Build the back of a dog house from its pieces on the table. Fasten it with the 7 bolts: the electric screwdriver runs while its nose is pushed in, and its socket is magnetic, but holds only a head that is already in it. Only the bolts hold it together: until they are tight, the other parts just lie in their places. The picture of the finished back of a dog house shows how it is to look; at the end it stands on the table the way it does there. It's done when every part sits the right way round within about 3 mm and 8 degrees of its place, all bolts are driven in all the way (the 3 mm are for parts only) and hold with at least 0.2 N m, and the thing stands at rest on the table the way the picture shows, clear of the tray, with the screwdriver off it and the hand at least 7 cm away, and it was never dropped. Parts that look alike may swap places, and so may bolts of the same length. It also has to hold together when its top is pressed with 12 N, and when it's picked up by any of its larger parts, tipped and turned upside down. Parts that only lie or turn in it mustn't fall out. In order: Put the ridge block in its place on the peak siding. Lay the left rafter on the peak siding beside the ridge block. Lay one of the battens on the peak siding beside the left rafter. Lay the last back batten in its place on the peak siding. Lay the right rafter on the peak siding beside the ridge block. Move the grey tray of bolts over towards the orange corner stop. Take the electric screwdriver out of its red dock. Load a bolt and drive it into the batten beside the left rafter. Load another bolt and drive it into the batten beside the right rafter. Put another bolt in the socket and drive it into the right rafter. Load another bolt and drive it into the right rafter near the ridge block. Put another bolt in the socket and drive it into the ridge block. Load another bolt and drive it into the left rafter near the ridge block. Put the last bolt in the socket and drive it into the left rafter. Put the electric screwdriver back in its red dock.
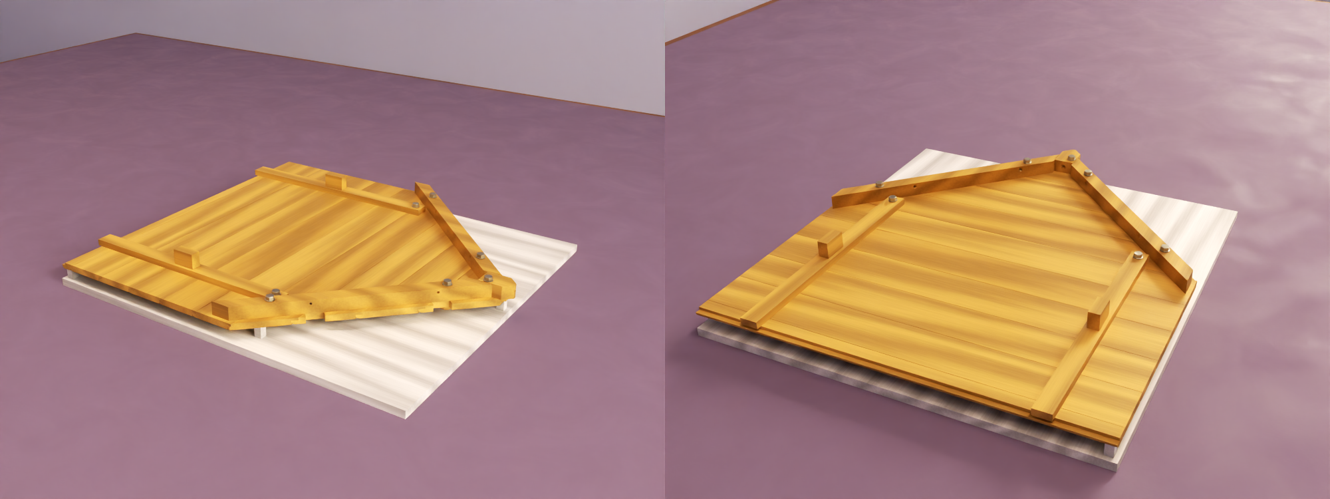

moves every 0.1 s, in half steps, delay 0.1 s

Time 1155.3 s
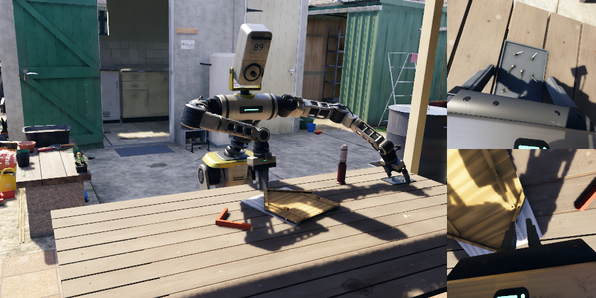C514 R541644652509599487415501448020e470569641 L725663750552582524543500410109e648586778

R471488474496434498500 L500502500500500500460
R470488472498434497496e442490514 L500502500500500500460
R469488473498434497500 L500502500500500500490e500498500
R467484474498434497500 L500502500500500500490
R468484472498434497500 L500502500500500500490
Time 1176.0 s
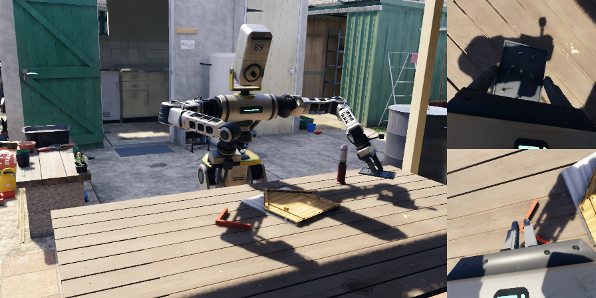C514 R497626618486594532591499541012e448568646 L676639697549582471448500415095e647578783

L438492458497524500500
L437490456499526498500
L434488456500526500500
L430488456500524500500
L428488460499524498500e504516468
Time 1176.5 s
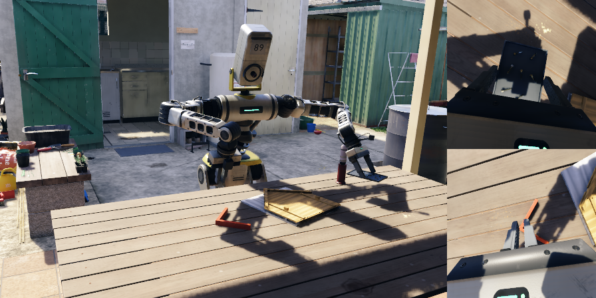C514 R497626618486594532591499541012e448568646 L657637683539582459427500431095e649585775

L427488463497526500500
L427490463498526501500
L425494467500526500500
L428492470500524500500
L427494473498524501500
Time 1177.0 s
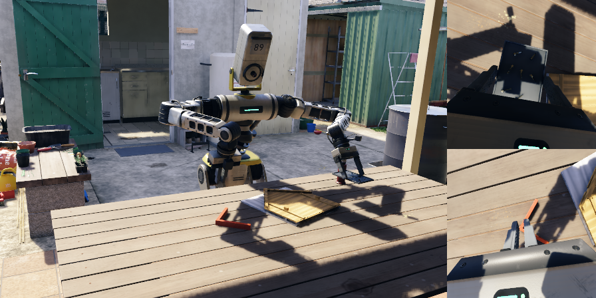C514 R497626618486594532591499541012e448568646 L639636674529582451414500449095e649589768

L424494473498526501500
L423496474500526500500e498518455
L423494471499526498500
L425494470497524500500
L423494471498524501500
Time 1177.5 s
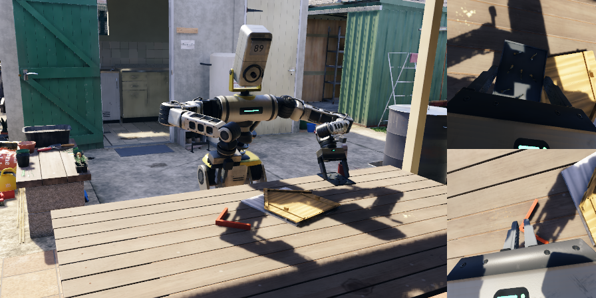C514 R497626618486594532591499541012e448569646 L619636665516582445404500472095e648596756

L423496474500526500500
L425496477500526500500
L425498480498524501500
L423500481498524501500
L421500482500526500500e477510450
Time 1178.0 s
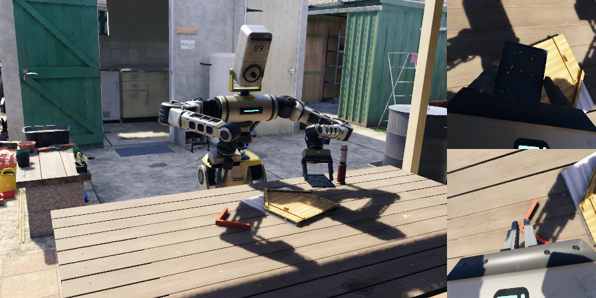C514 R497626618486594532591499541012e448568646 L598637658503582443400500495095e644602742

L418502485500526500500
L421506485500526503500
L511500502500498500500
R507496500
hold
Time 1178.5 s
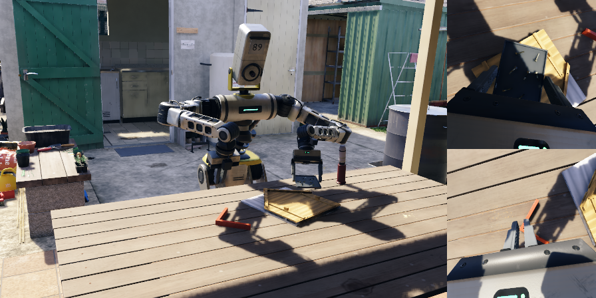C514 R496627619487594532591499541012e448568646 L587636655497582442400502507095e641603735

hold
hold
hold
hold
hold
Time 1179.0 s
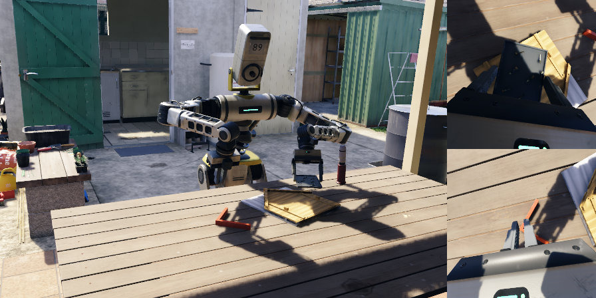C514 R496626619487594532591499541012e448568646 L587636655498582442400502507095e641603735

hold
hold
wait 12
L498500501500502503500
hold
hold
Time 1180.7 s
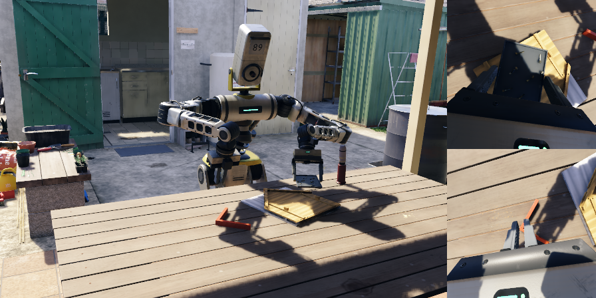C514 R496626619487594532591499541012e448568646 L587636655497582442400502507095e641603735

L496500501
hold
hold
hold
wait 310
Le502486496
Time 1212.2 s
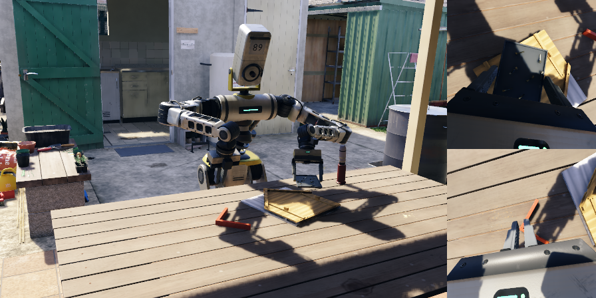C514 R496626619487594532591499541012e448568646 L587636655497582442400502507095e641603735

Le509466491
Le515448490
Le513446491
Le509448491
Le507448490
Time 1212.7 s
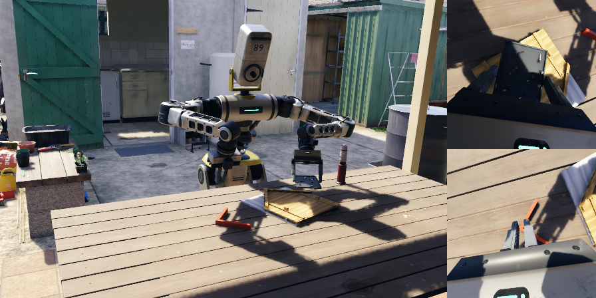C514 R497626618486594532591499541012e448568646 L587637655496582443400501508095e644591733

Le505448489
Le503450490
Le501456492
hold
hold
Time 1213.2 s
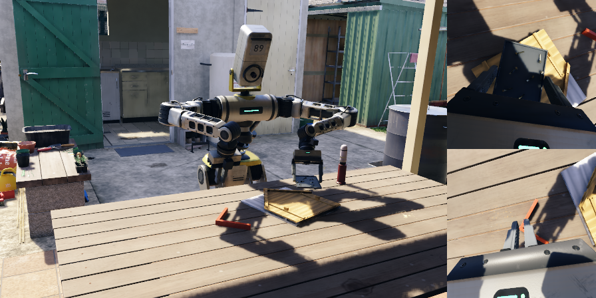C514 R497626618486594532591499541012e448568646 L587637655496582443400501507095e645581731

hold
hold
hold
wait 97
L496492501500502500500
L488492501500504500500
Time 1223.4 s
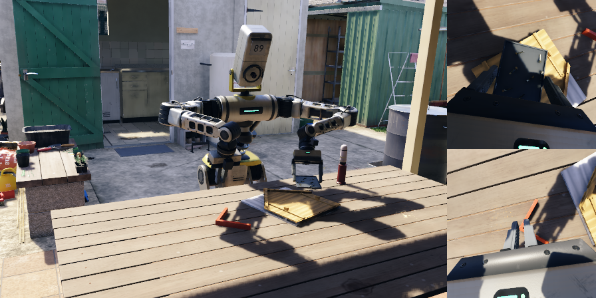C514 R497626618486594532591499541012e448568646 L587637655496582443400501508095e645581730

L479490498498506501500
L469488495498510501500
L458482493500514500500
L450478491500518500500
L439480490498522501500
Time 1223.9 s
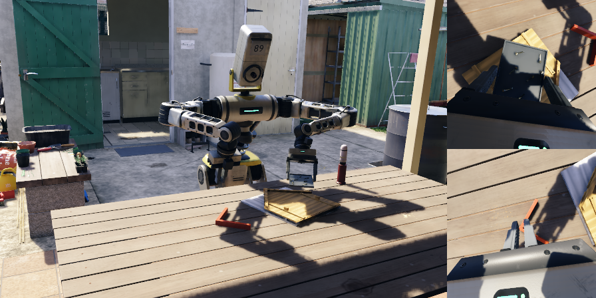C514 R497626618486594532591499541012e448568646 L579634653490582444402500517095e643580726

L429482489498524501500e472490454
Re500500500 L425484492500524500500
L427484493500524500500
L425490494498526501500
L426502496500526500500
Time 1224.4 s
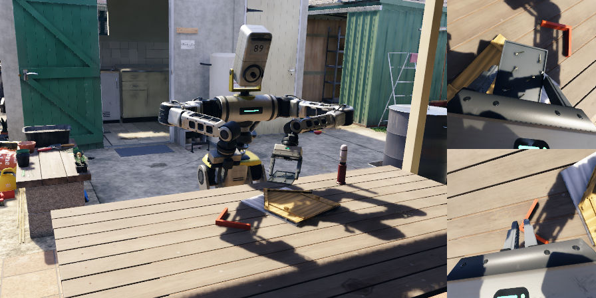C514 R497626619486594532591499541012e448568646 L559631650477582448408500540095e635577714

L426504496498526501500
L424508500498526501500
L427512500500526500500
L427512498500526500500
L428514499498526501500
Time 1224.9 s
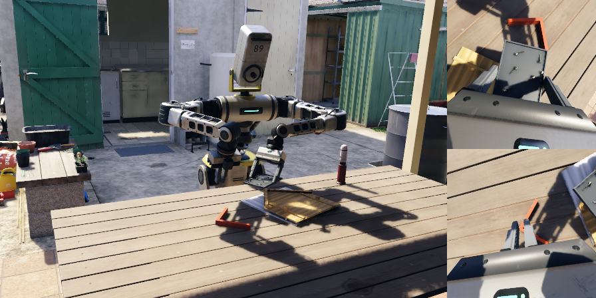C514 R497626618486594532591499541012e448568646 L538635649465582455421500562095e624580703

L428516502498528501500
L429516504500528500500e452506470
L429514506500528500500
L430512508498528501500
L434514510500528503500
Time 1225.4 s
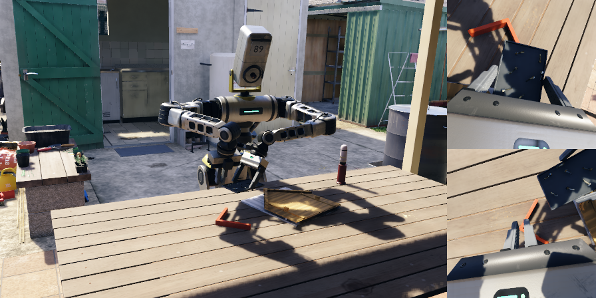C514 R497626618486594532591499541012e448569646 L518640649454582466441500581095e611584694

L432516511500530500500
L433514513500530500500
L436512516498528501500
L443512516498526501500
L452514515500524500500
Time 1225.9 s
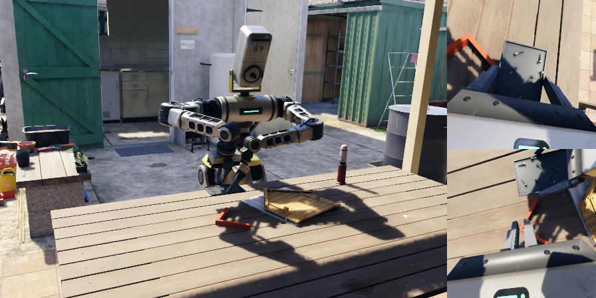C514 R497626618486594532591499541012e448569646 L499646652446582480466500594095e596588689

L459516512500520500500
L469518512500514503500
L478520511500510503500
L487524506500506500500
L492526503500504500500
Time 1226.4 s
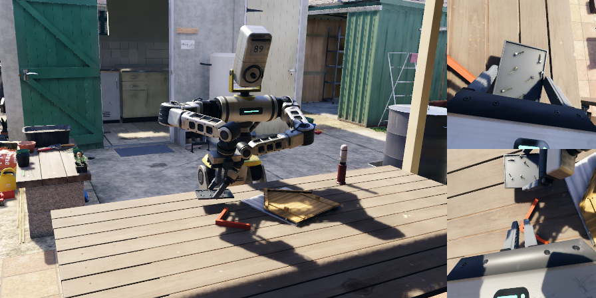C514 R497626618486594532591499541012e448569646 L489653655443582489481500598095e587594688

L498526501
L501524502
L501520502
L500516500
L502510499
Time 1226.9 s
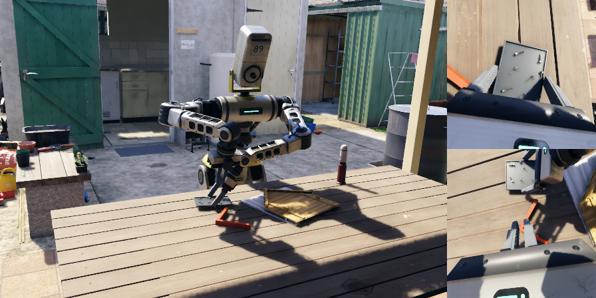C514 R497626618486594532591499541012e448569646 L489661655444582489482500598095e584598689

L500506500
L502502499
L502498499
L502496499
hold
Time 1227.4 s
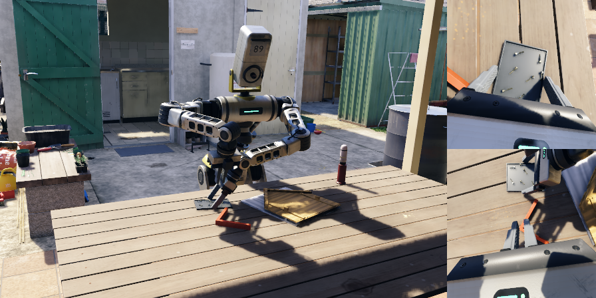C514 R497626618486594532591499541012e448569646 L489663655444582490482500598095e584600689

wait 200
L501498502
hold
L503500500
hold
hold
hold
hold
hold
L502500499
hold
hold
hold
hold
hold
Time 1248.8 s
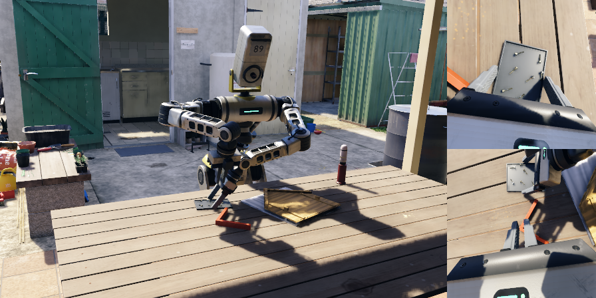C514 R497626619486594532591499541012e448569646 L489663655443582490482500598095e584600689

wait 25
L500504500502500499514
hold
hold
L499504498
L499502498500500500500
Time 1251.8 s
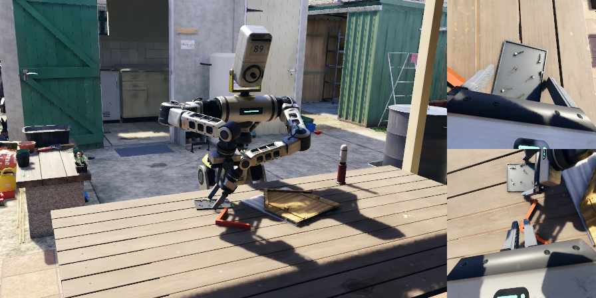C514 R497626619486594532591499541012e448569646 L489663655444582490482500598109e584600689

L502498499
L504486499500498500500
L508466501502496499500e513470494
R501502502 L520454503500492497495
R500508507 L538448502501484494500
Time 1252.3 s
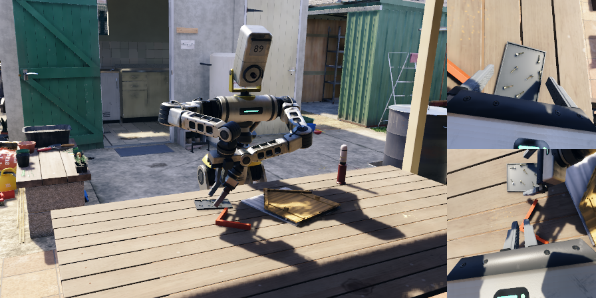C514 R497626619486594532591499541012e448569646 L490658655445582488479500598106e585597689

R502518516 L557448501503478493496
R502528530 L569450505504476492500
R502540545 L579452508504474492496
R503550557 L585452509504474492500
R504556561 L588452514504474492496
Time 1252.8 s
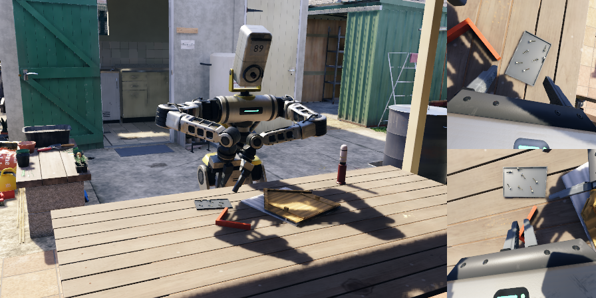C514 R497634627486594532591500541012e445571647 L509644656454586479458500591096e600584689

R502554558 L589452518506476491500
R501546550 L585454520506476491496
R501530536 L584456521506476491500
R502516520 L584460521505476494496e558460540
R501506509 L583462524507478495500
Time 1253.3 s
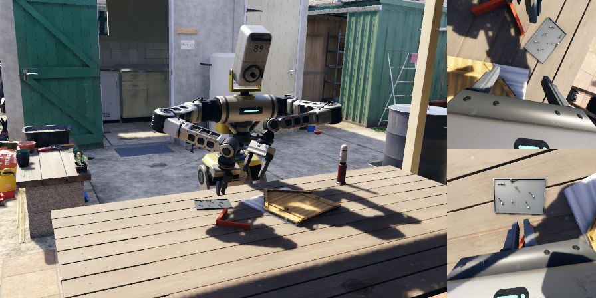C514 R498646640486594532591500541012e441576649 L535630662467590473436500577084e621570700

L586464528507478493497
L586466528507478493500
L584468529507478495496
L585472533507478495500
L584474536508478494496e544478569
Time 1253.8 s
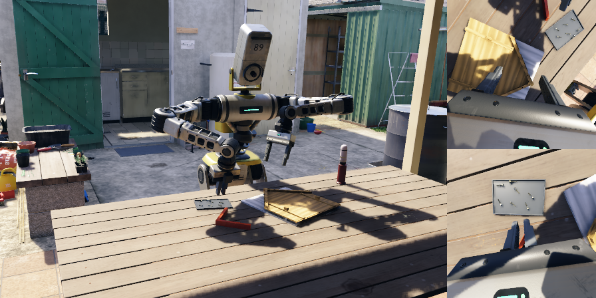C514 R498646641486594532591499541012e441575649 L556621670476593471422499563077e634565712

L583474537508478494500
L582474540508478494497
L582478543507478495500
L580482544508478497496
L581480545509478496500
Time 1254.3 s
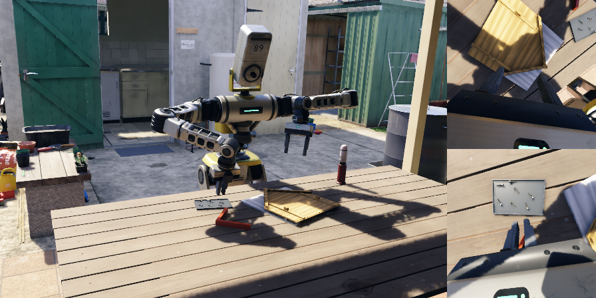C514 R498646641486594532591499541012e441576649 L579614681486595473410500544066e645561734

L582480547509478496496
L584478549508478497500
L583480551508478497500
L583484554510476497500
L581490555510476497497
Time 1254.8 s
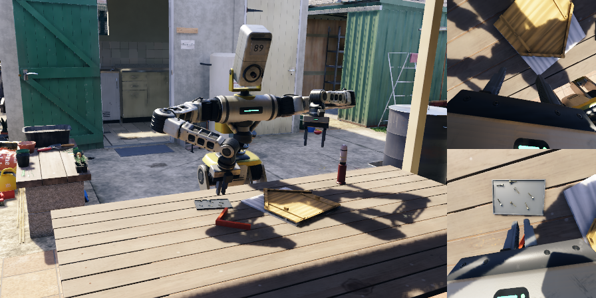C514 R498646641486594532591499541012e441576649 L602608695494597478403500524062e650565759

L582494560510476497507
L580496564512474499500
L576500562510474500500
L570502561509474499500
L570504563512472499500
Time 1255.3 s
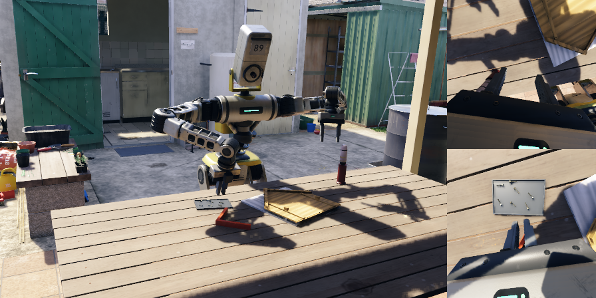C514 R498646641486594532591499541012e441576649 L623607711499599486400499499059e648573782

L568508565513470501500e475532555
Re500496500 L565512567511470502500
L561514565510472500500e472528547
L550514560510472500500
L540514550508476501500
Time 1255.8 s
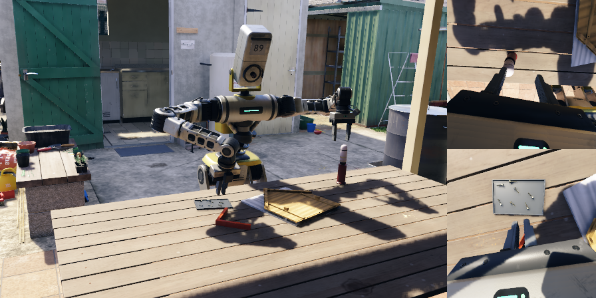C514 R498646641486594532591499541012e441575649 L641610730501600495404499472059e640580798

L528512536508482501500
L516508523506490501500e490494514
L507502510
L503500500500498500500
hold
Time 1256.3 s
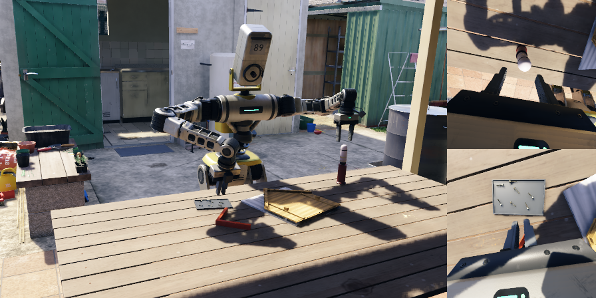C514 R498646641486594532591499541012e441575649 L646612737499600500408499461059e636582804

hold
hold
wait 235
R498502504497498500500
R496506508494492499500 L502504499
R492510516489484495500 L504512495502500499503
